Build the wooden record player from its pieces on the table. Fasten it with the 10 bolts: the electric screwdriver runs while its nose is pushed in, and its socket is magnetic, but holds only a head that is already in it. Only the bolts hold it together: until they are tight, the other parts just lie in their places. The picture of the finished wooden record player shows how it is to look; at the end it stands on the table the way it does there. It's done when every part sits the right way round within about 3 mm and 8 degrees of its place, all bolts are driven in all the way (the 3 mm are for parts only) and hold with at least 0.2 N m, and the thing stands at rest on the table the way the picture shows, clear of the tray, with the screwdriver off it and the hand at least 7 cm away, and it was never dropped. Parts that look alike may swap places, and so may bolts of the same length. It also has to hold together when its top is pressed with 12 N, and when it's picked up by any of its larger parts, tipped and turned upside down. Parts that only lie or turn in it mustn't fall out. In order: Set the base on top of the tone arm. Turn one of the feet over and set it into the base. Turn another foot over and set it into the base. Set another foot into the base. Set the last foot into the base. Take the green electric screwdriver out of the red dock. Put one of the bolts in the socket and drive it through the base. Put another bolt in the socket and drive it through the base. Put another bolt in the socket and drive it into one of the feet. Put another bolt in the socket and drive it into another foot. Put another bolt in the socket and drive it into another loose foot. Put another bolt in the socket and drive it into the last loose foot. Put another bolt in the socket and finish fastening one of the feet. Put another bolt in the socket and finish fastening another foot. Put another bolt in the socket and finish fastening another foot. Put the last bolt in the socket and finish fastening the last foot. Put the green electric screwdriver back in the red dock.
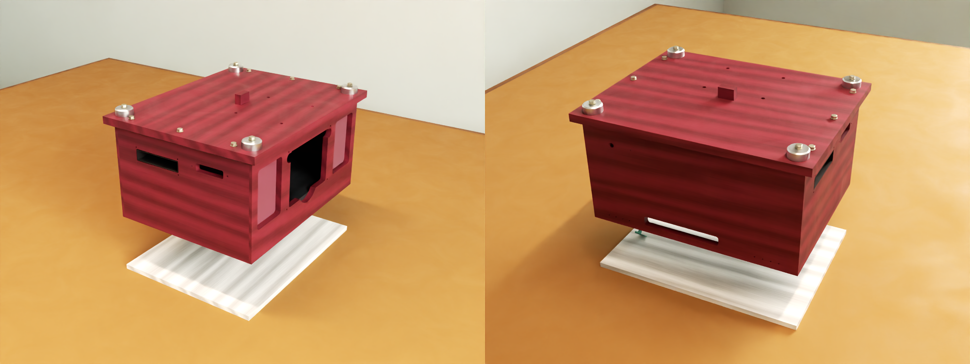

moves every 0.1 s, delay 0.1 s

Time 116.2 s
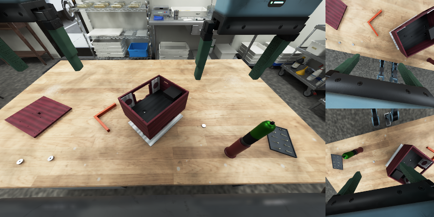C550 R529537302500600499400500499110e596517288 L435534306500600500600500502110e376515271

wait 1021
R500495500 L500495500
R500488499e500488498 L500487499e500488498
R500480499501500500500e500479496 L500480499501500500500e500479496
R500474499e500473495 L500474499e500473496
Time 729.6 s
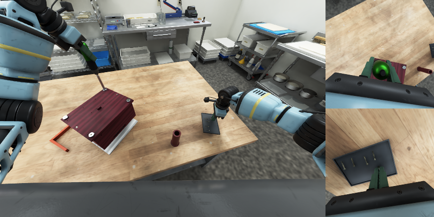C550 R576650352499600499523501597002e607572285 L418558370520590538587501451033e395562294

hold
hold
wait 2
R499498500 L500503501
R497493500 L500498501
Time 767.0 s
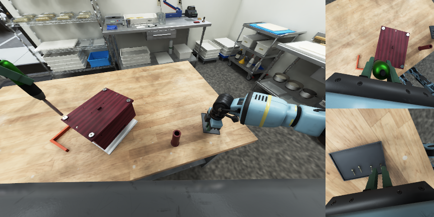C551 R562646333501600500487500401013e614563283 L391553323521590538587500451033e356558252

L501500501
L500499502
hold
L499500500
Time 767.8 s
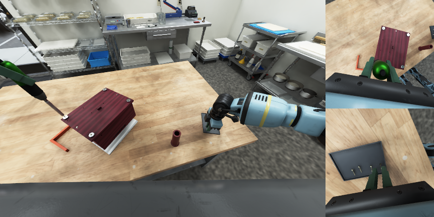C551 R562646333501600500487500401013e614563283 L391554323521590538587500451033e356558252

L501501499
L501501500
L500501500
L500502500
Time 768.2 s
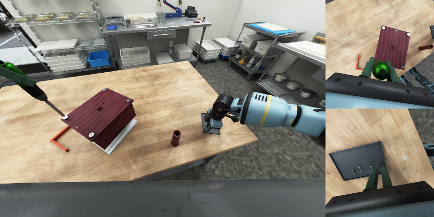C551 R562646333501600500487500401013e614563283 L391555323521590538587500451033e355558251

hold
L500501499
L500501500
L500502500
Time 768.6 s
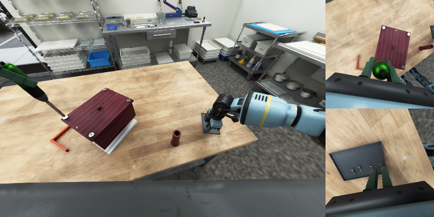C551 R562646333501600500487500401013e614563283 L391556323521590538587500451033e355558250

hold
L500501500
hold
L500500500
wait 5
Le501504503
hold
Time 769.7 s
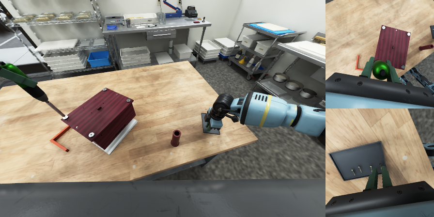C550 R562646333501600500487500401013e614563283 L391556323521590538587500451033e355558250

hold
hold
hold
hold
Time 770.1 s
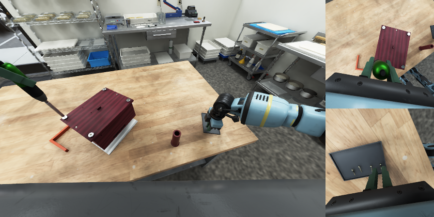C550 R562645332501600500487500401013e614563283 L391555323521590538587500451033e355559251

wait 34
L500500501
L501500502
L501500503
L500499502
L498499500
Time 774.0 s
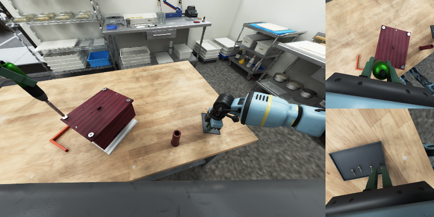C550 R562645332501600500487500401013e614563283 L391555323521590537587500451033e356559252

hold
L499499498
L500500498
L501500498
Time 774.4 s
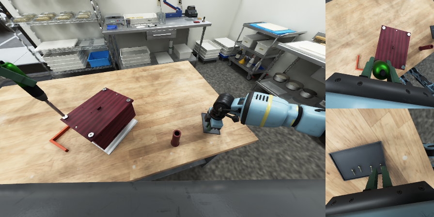C550 R562645332501600500487500401013e614563283 L391555323521590537587500451033e356559251

L502500499
hold
L501500501
hold
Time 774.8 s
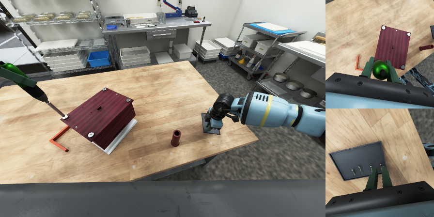C551 R562645332501600500487500401013e614563283 L391555323521590538587500451033e355559251

L500501501
L499500501
hold
hold
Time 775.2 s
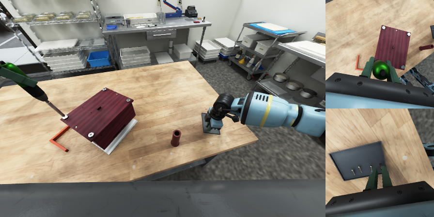C550 R562645332501600500487500401013e614563283 L391555323521590537587500451033e356559252

L499500500
hold
L500500500
hold
